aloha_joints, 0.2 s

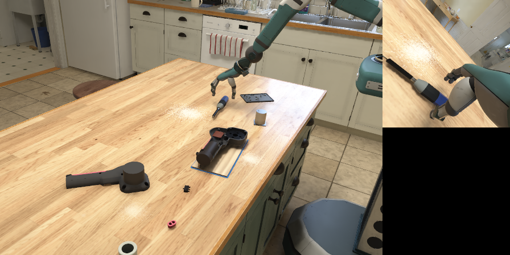R joints -8 60 90 -8 -1, 685 107 60, 0 0 -100, 99 15 0, 80, tips 15 0 124, 24 94 126, 6 97 125. Torso joints 698. Base. Camera 85 1429 653, 44 -76 -47, -85 -52 4
[-0.146, 1.048, 1.579, -0.133, -0.009, 0.84, 0.015, 0.000, 0.124, 0.024, 0.094, 0.126, 0.006, 0.097, 0.125, 0.698, 0.000, 0.000, 0.000]

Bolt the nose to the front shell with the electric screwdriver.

[-0.161, 1.100, 1.552, -0.159, -0.037, 0.70, 0.015, 0.006, 0.125, 0.024, 0.086, 0.125, 0.006, 0.085, 0.125, 0.698, 0.000, 0.000, 0.000]
